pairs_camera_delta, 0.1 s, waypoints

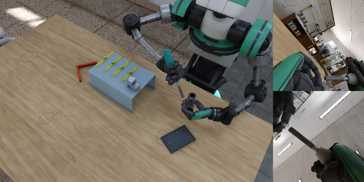R 141 -41 929, -45 49 -75, 83 -8 -55, 0, tips 15 52 120, 23 44 124, 5 36 118, -10 39 72, -22 37 69. L 211 42 1007, -72 -65 24, 68 -58 45, 0, tips 18 -38 107, 19 -52 108, 7 -44 68, -10 -41 61, -21 -40 55. Base. Camera 1013, -1 -62 -78

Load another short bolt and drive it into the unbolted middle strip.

R: position x=-1 y=-4 z=-4 rotation rx=+0.2 ry=-0.4 rz=-0.2 thumb thumb_x=+14 thumb_y=+23 thumb_z=-15 index index_x=-9 index_y=-23 index_z=-16 middle middle_x=-1 middle_y=-5 middle_z=-4 ring ring_x=+0 ring_y=+1 ring_z=-6 little little_x=+1 little_y=+2 little_z=-10 | L: position x=+0 y=-1 z=+0 rotation rx=-0.1 ry=-0.1 rz=+0.0 thumb thumb_x=+0 thumb_y=-2 thumb_z=-1 index index_x=+1 index_y=+3 index_z=-2 middle middle_x=+0 middle_y=+0 middle_z=+0 ring ring_x=+0 ring_y=+0 ring_z=+0 little little_x=+0 little_y=+0 little_z=+0 | base forward=+0 left=+0 turn_left=+0.0
